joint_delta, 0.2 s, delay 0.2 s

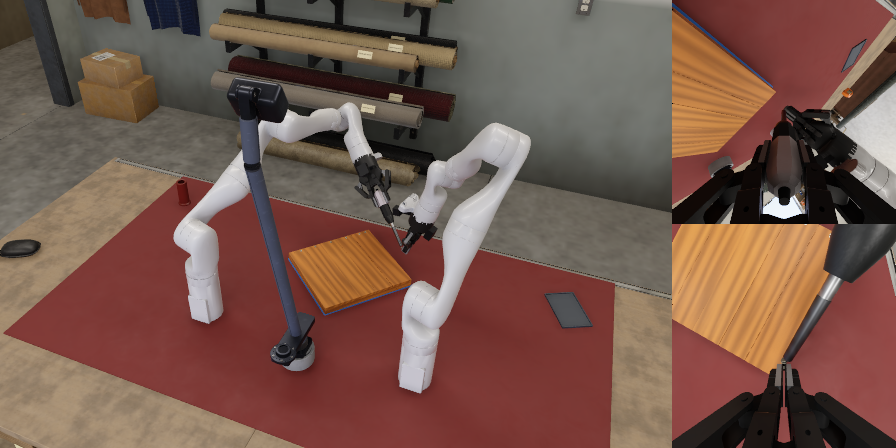R joints -23 32 -45 114 10 36 53, 441 -186 897, 3 28 -96, 97 -23 -4, 2. L joints 18 60 4 47 -51 98 -16, 538 -58 985, -51 -62 -59, 27 -77 58, 29. Camera -997 -499 2074, 74 29 -60, 37 -93 1

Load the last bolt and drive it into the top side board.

R501503497488497513501498 L499500499499499501500486
